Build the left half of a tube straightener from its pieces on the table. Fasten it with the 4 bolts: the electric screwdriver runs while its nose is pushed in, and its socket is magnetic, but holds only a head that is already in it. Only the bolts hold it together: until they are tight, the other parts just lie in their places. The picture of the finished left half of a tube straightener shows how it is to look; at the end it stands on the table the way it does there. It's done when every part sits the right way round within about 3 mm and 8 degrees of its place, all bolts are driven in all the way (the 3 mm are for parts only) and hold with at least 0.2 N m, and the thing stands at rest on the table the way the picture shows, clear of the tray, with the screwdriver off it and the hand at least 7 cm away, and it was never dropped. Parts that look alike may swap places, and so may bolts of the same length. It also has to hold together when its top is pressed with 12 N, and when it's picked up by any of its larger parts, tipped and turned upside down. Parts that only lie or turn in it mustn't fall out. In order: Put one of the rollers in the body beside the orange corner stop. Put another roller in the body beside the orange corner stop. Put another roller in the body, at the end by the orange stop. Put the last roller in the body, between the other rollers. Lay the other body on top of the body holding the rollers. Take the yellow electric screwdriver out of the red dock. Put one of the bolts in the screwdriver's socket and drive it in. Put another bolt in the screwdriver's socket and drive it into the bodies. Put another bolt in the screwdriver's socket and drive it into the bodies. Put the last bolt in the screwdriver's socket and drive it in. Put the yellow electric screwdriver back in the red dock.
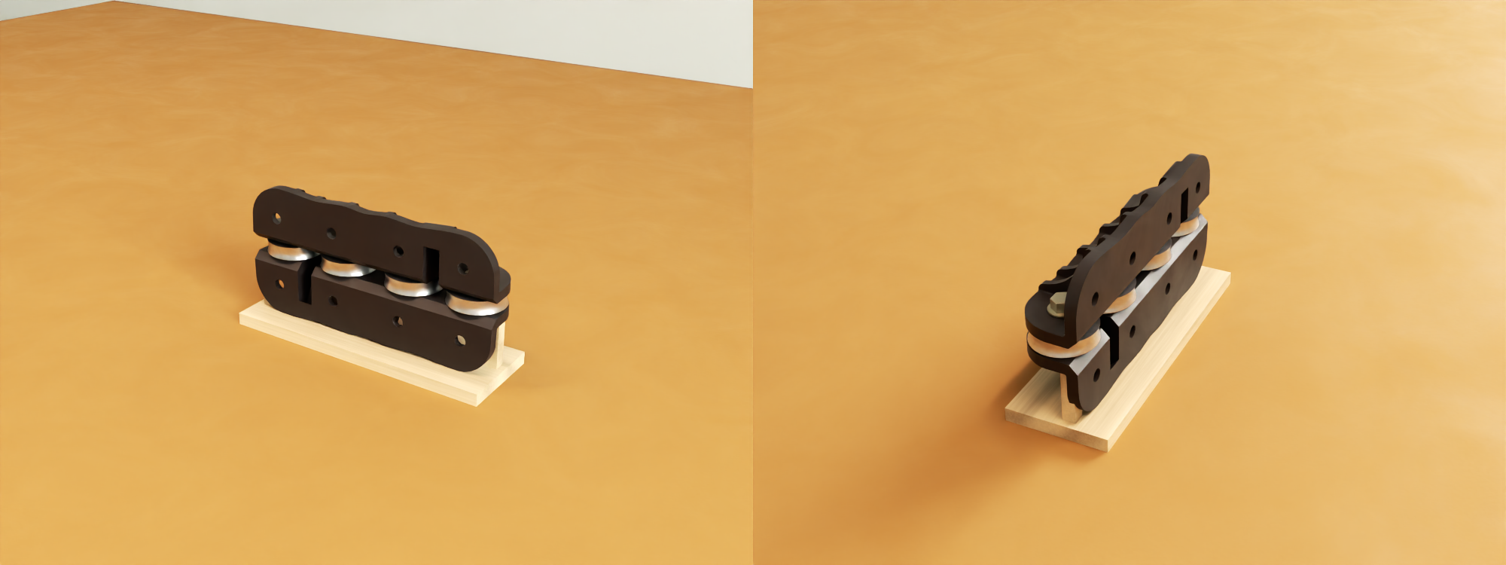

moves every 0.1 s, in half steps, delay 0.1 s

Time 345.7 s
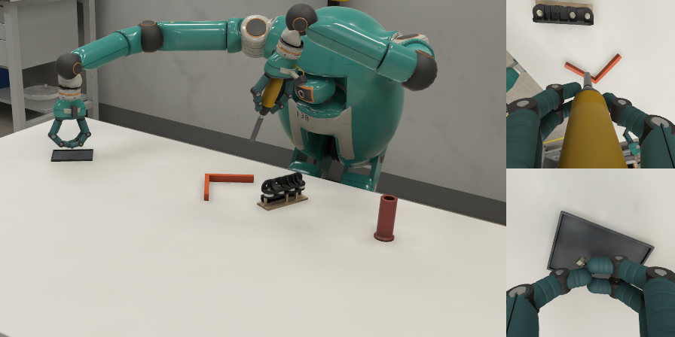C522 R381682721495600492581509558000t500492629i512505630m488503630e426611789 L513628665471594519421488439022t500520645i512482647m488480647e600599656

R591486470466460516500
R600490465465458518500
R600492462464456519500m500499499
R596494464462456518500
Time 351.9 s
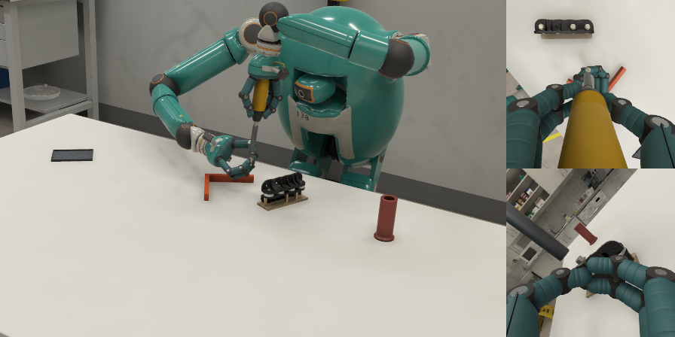C522 R507670672576506435449568447000t500493629i512505631m488503629e438654780 L508634673489599496416489446021t500520645i512482646m488480647e586594660

R500498500 L499504502
hold
R500500500t500502499 L500500500
hold
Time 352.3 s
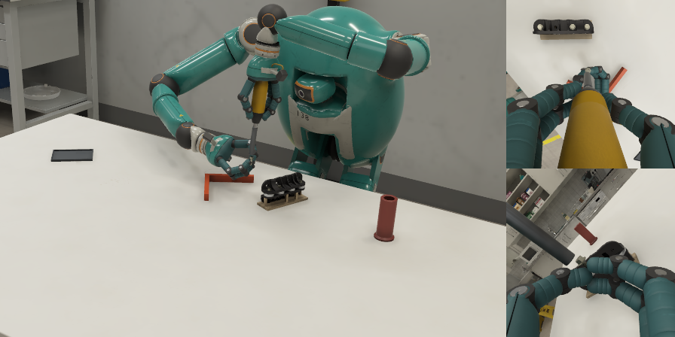C522 R507670672576506435449568447000t500493629i512505631m488503629e438654780 L508635673489599496416489446021t500520645i512482646m488480647e586594660

Ri500496498
hold
hold
hold
hold
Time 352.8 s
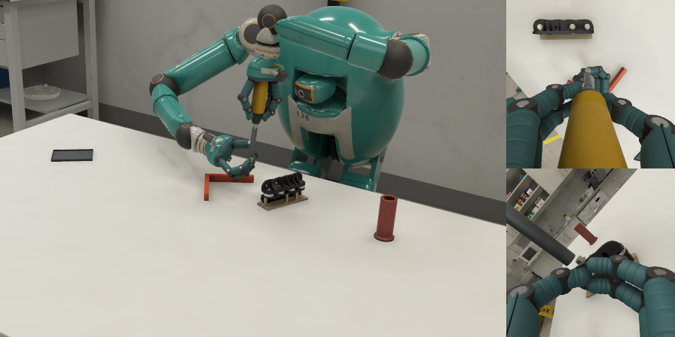C522 R507670672576506435449568447000t500493629i512505631m488503629e438654780 L508635673489599496416489446021t500520645i512482646m488480647e586595660

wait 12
L504498498499498502500
L507498495
R500498500 L506500492499496502500
hold
L501502498
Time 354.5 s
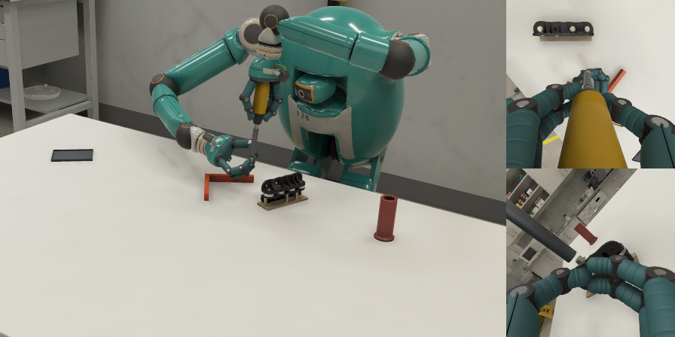C522 R507670672576506435449568447000t500493629i512505631m488503629e438654780 L509636672488599495418487445021t500520645i512482646m488480647e587595660

hold
L500500500
hold
hold
hold
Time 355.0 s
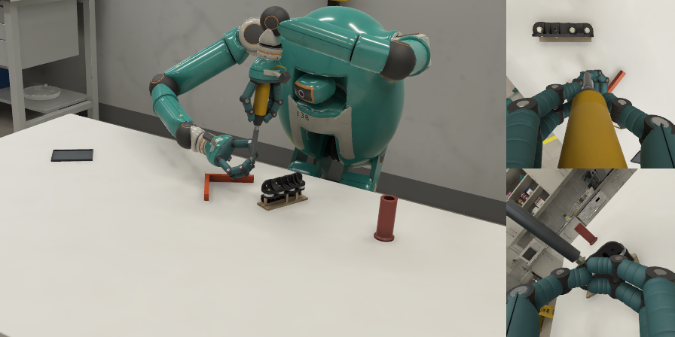C522 R507669672576506435449568447000t500493629i512505631m488503629e438654780 L509636672488599495418487445021t500520645i512482646m488480647e587595660

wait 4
L500498500500500503500
L502500501
L502500501
hold
L499500502
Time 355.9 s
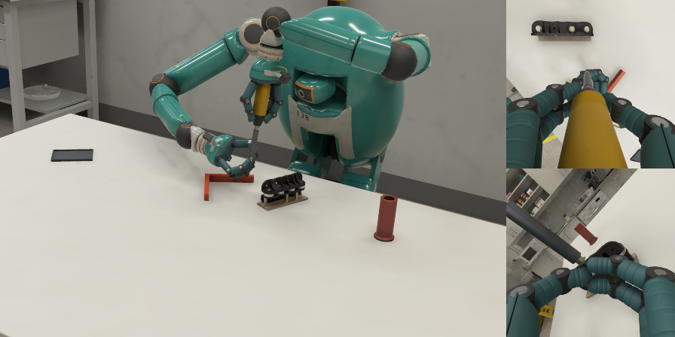C522 R507669672576506435449568447000t500493629i512505631m488503629e438654780 L509636672487599495418486445021t500520645i512482646m488480647e588595659

L500500500
hold
L500498500
hold
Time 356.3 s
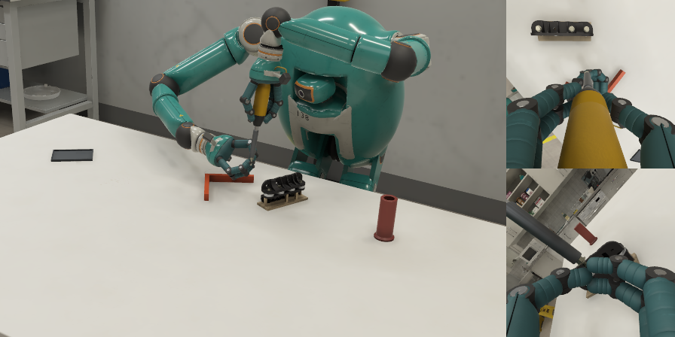C522 R507670672576506435449568447000t500493629i512505631m488503629e438654780 L509637672487599495418486445021t500520645i512482646m488480647e588595659

hold
hold
hold
hold
hold
hold
Ri500496497
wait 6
L503498500498500499500
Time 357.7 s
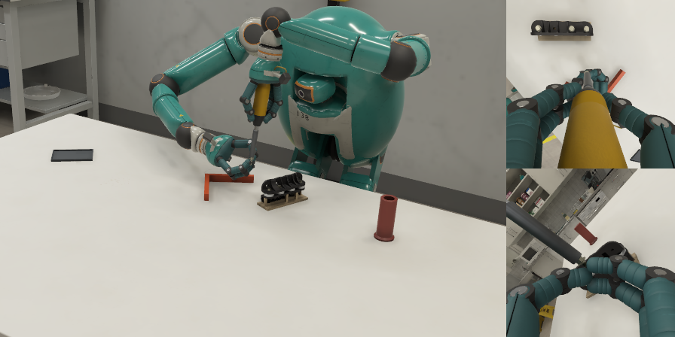C522 R507670672576506435449568447000t500493629i512504631m488503629e438654780 L509637672487599495418486445021t500520645i512482646m488480647e588595659

hold
L503500500
hold
hold
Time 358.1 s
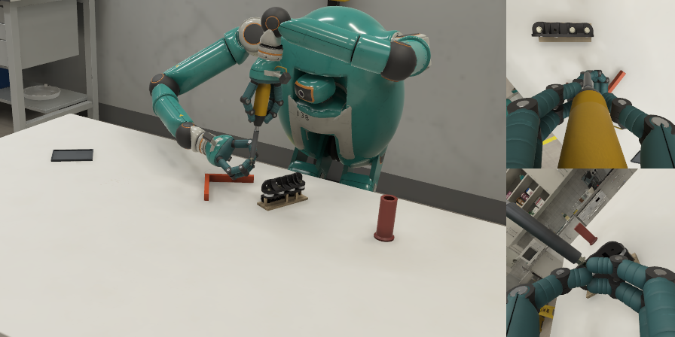C522 R507670672576506435449568447000t500493629i512504631m488503629e438654780 L509637672487599494418486445021t500520645i512482646m488480647e588595659

Li500514495
L502498501
hold
hold
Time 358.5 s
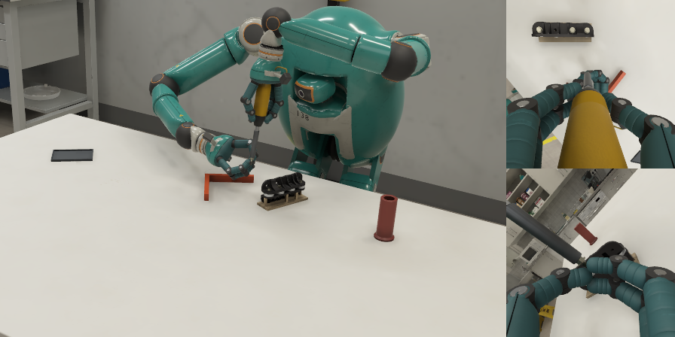C522 R507670672576506435449568447000t500493629i512504631m488503629e438654780 L509637672487599494418486445021t500520645i512482646m488480647e588595659

L499498502
L498498499501500498500
hold
hold
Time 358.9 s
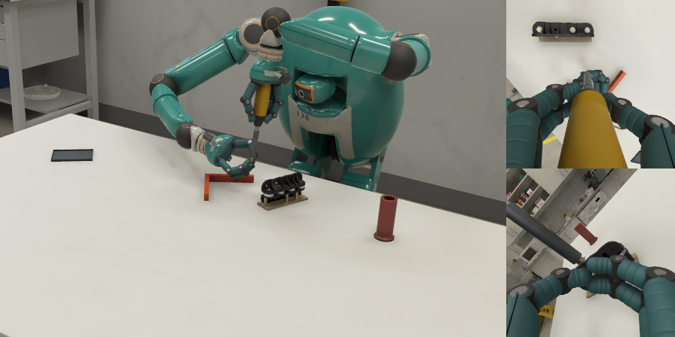C522 R507669672576506435449568447000t500493629i512504631m488503629e438654780 L509637672488599495418487445021t500520645i512482646m488480647e588595659

L500500500
hold
L500502500
hold
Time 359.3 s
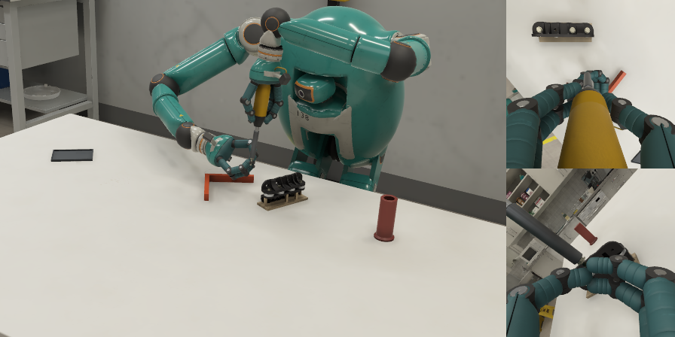C522 R507669672576506435449568447000t500493629i512504631m488503629e438654779 L509637672488599495418487445022t500520645i512482646m488480647e588596659

hold
hold
L500498500
hold
hold
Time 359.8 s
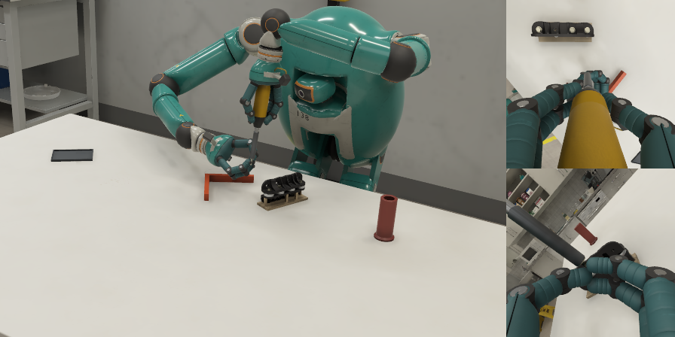C522 R507669672576506435449568447000t500493629i512504631m488503629e438653779 L509638672488599495418487445021t500520645i512482646m488480647e588596659

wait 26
Rt500502500
hold
hold
hold
hold
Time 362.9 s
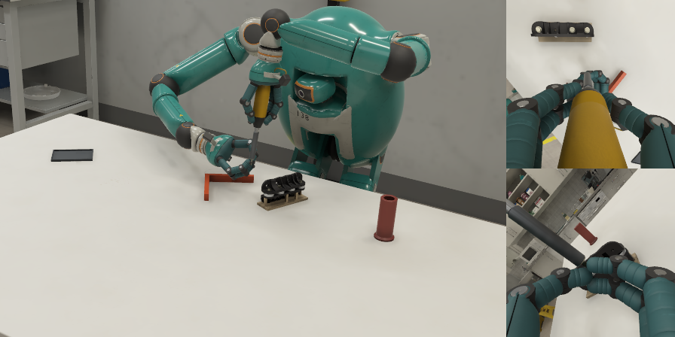C522 R507669672576506435449568447000t500493629i512505631m488503629e438653780 L509638672488599495418487445022t500520645i512482646m488480647e588596659

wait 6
Lt500481492
hold
Rt500501499
Rt500501500i500498499
Rt500499500i500501500m500501500
Rt500498500i500502500m500502500
Rt500496500i500504500m500504500
Rt500496500i500505500m500505500
Rt500490501i500511500m500511501
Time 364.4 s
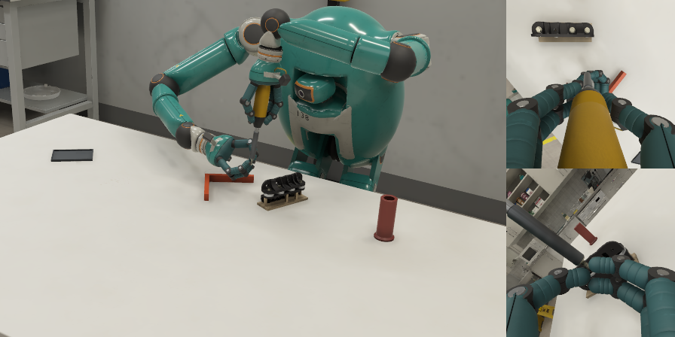C522 R507670672576506435449568447001t500490630i512508631m488507629e438654780 L509637672488599495418487445021t500520645i512482646m488480647e588596659

Rt500490500i500511500m500512501
hold
Rt500497499
hold
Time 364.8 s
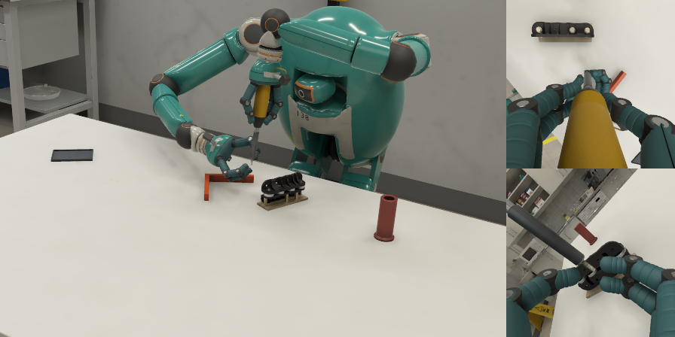C522 R507670672576506435449568447021t500480629i512519631m488518631e438654780 L509637672488599495418487445021t500520645i512482646m488480647e588596659

Rm500501500
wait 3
L502494501
L503490503
L506484502
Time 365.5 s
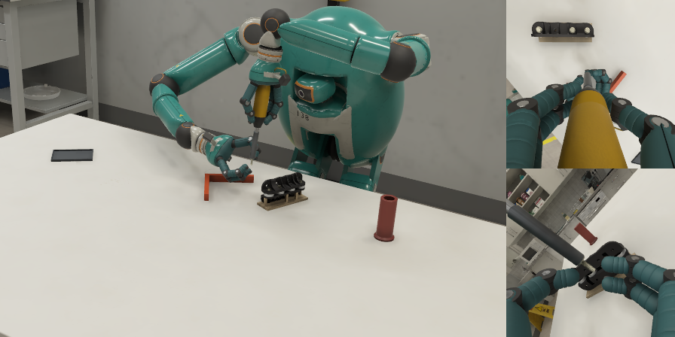C522 R507669672576506435449568447022t500480629i512519631m488519631e438654780 L509637672488599495418487445021t500520645i512482646m488480647e588595659

L511478499
L529480490500498497500
L548488479501498493500
L563496473502498491500
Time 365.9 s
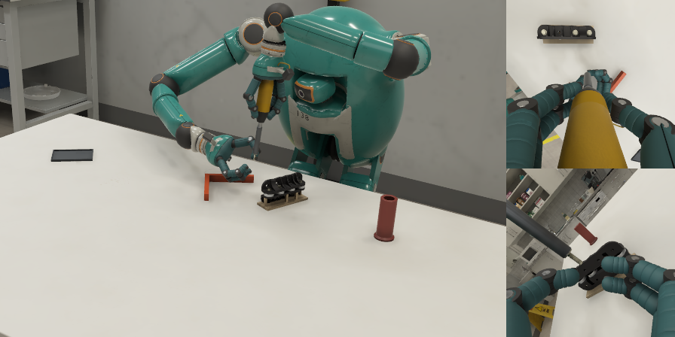C522 R507669672576506435449568447022t500480629i512519631m488519631e438654780 L514634670489599495418488444021t500520645i512482646m488480647e592594658

L568500473502496491500
L564510475502496491500
L553522479502496491500
L537534486502498494500
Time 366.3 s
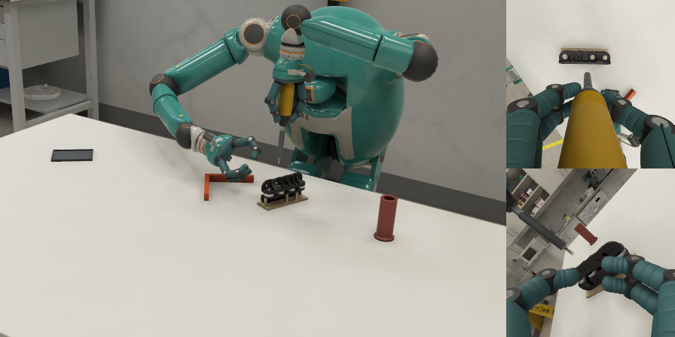C522 R507669672576506435449568447022t500480629i512519631m488519631e438654780 L527635665495600496419494442021t500520645i512482646m488480647e603595656

L521540494
L507534498
L500522500
L499512502
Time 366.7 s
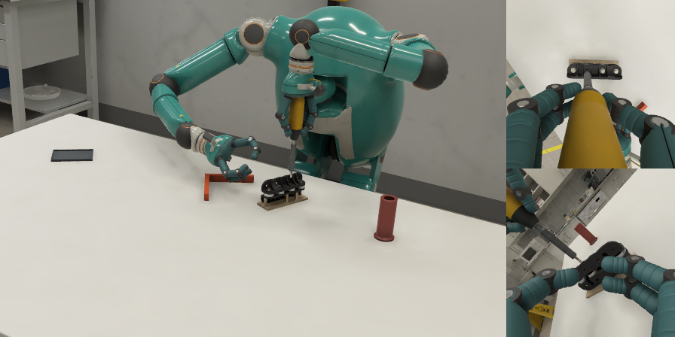C522 R507669672576506435449568447022t500480629i512519631m488519631e438654780 L531643663497600497419496442021t500520645i512482646m488480647e606599655

L499508502
L500504500
hold
hold
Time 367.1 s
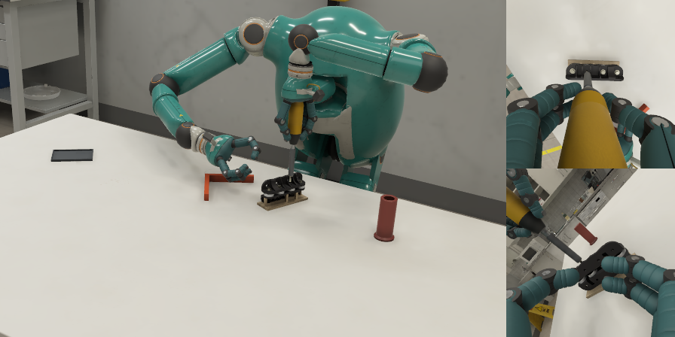C522 R507669672576506435449568447022t500480629i512519631m488519631e438654780 L531645663497600497419496442021t500520645i512482646m488480647e606600655

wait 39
L502500501
L503504500
L500504500
L499502502
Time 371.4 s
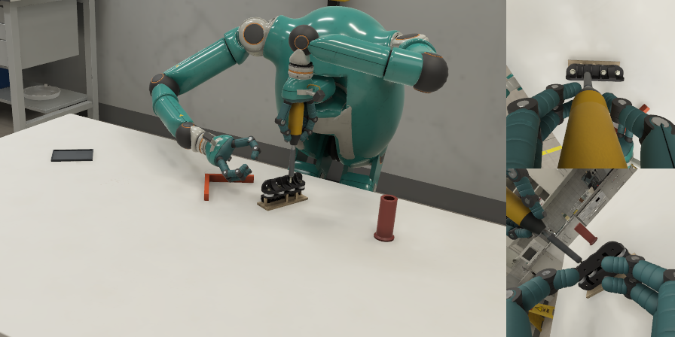C522 R507669672576506435449568447022t500480629i512519631m488519631e438654780 L532646663497600497419496442021t500520645i512482646m488480647e606600655

L500502503
L502502501
hold
L500500500
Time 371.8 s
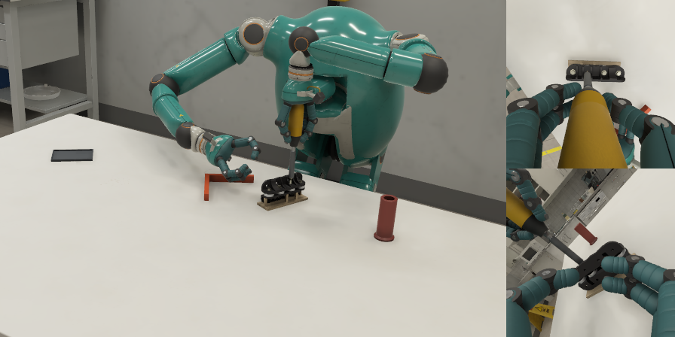C522 R507669672576506435449568447022t500480629i512519631m488519631e438654780 L532646664497600496419496442021t500520645i512482646m488480647e606601655

hold
hold
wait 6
L498500499
L498502499i500514494
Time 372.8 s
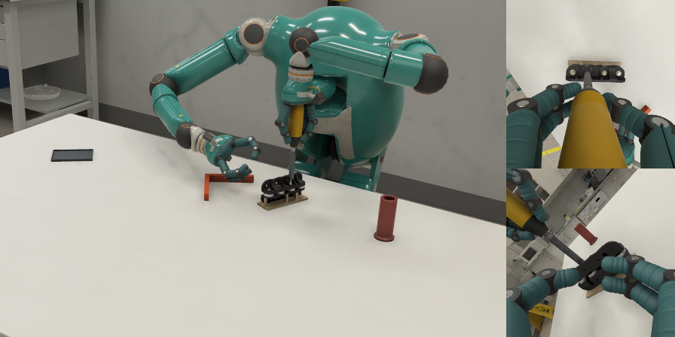C522 R507669672576506435449568447022t500480629i512519631m488519631e438654780 L532647664497600497419496442021t500520645i512482646m488480647e606601655

L500502500
L500502500
L500504500
L500504500
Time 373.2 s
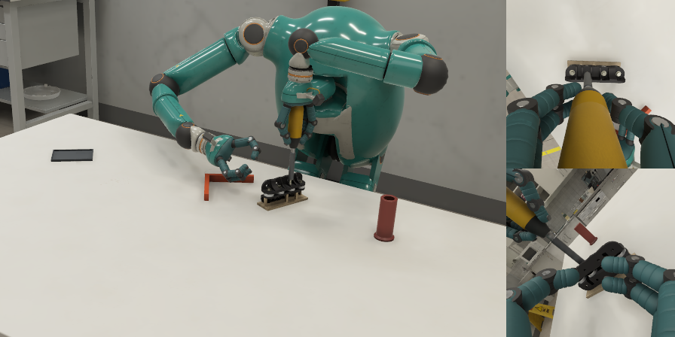C522 R507669672576506435449568447022t500480629i512519631m488519631e438654780 L531648663497600497419496442021t500520645i512482646m488480647e606601655

L502504501
L502504501
L501504498
L501504498
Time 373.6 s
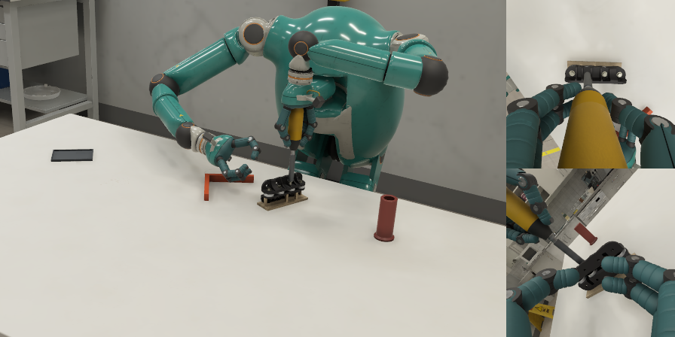C522 R507669672576506435449568447022t500480629i512519631m488519631e438654780 L532649663497600497419496442021t500520645i512482646m488480647e606602655

L500502500
hold
L500498500
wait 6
L500500500t500484493i500512495m500513495
L500506500t500486495i500510496m500511496
L500510500t500489496i500509497m500510497
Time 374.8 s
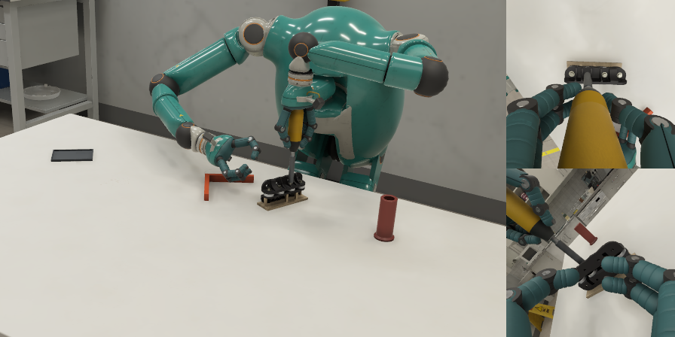C522 R507669672576506435449568447022t500480629i512519631m488519631e438654780 L531650663497600497419496442022t500520645i512482646m488480647e606602655

L500514500t500490496i500508497m500509497
Lt500491497i500507498m500508498
L501512498
L501512498t500492497i500506498m500507498
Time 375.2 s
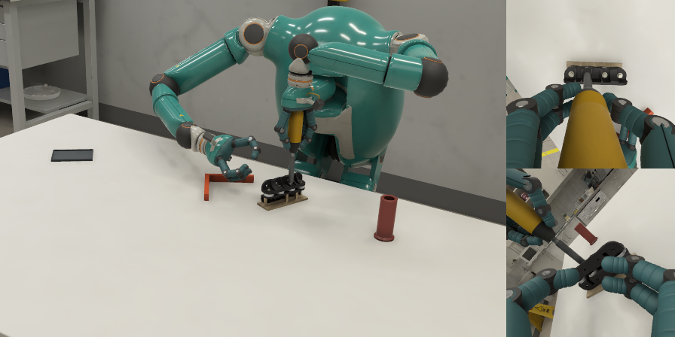C522 R507669672576506435449568447022t500480629i512519631m488519631e438654780 L531650663497600497419496442022t500520645i512481646m488480647e606603655

hold
L500512500
L500514500
Li500506498
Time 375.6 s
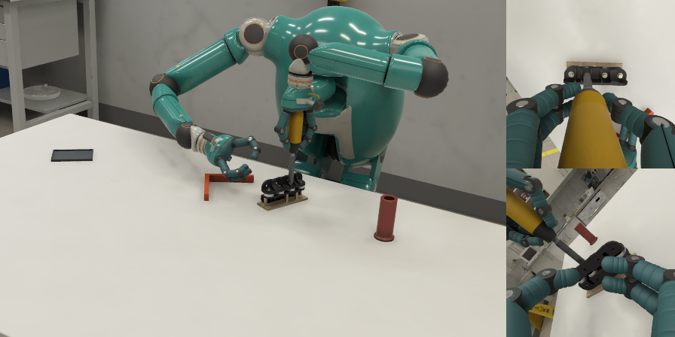C522 R507669672576506435449568447022t500480629i512519631m488519631e438654780 L531651663497600496419495442023t500520645i512481646m488480647e606603655

L501514498
Lt500493498
hold
hold
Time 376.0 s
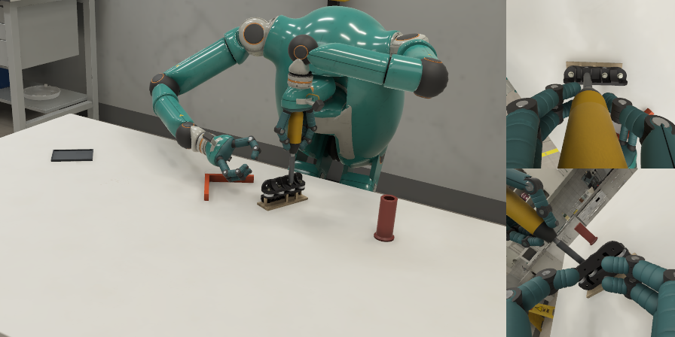C522 R507669672576506435449568447022t500480629i512519631m488519631e438654780 L531651663497600497419495442023t500520645i512481646m488480647e606603655

Lm500507498
hold
Le496526499
L501514498t500489496i500508497m500509497
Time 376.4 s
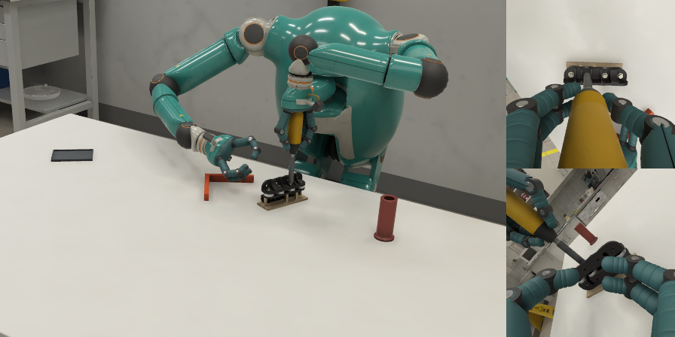C522 R507669672576506435449568447022t500480629i512519631m488519631e438654780 L531651663497600497419496442023t500520646i512481646m488480647e606605655

L501518498t500483493i500513495m500514495
L500524500t500481492i500514495m500516494
L500526500i500514495
L501528498
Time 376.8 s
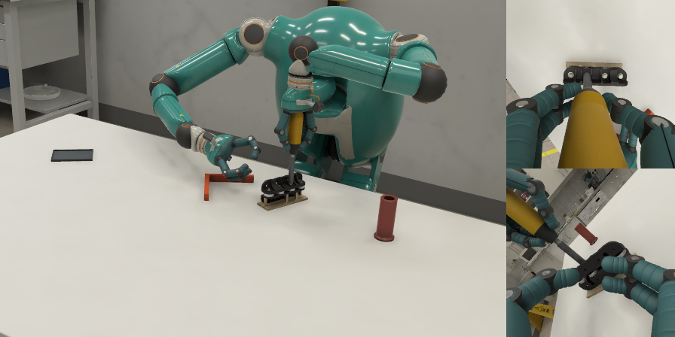C522 R507669672576506435449568447022t500480629i512519631m488519631e438654780 L531651663497600496419495442021t500519645i512482646m488480647e606606655

L501530498
L501530498
L501532498
hold
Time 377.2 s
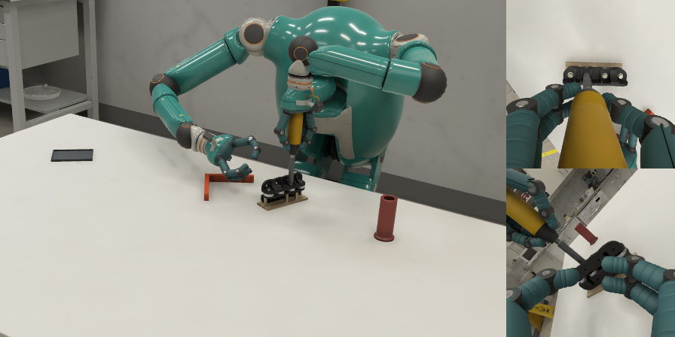C522 R507669672576506435449568447022t500480629i512519631m488519631e438654780 L531652663497600496419495442021t500519645i512482646m488480647e606606655

hold
hold
L501532498
hold
